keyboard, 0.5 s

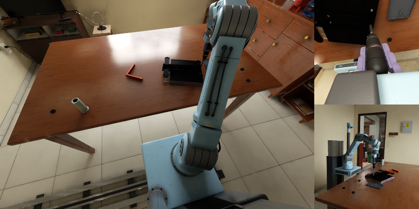R 296 426 672, 0 100 0, 97 0 24, 32. Base. Camera 624, 0 84 54, 100 0 0

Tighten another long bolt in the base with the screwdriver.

> f2 x32
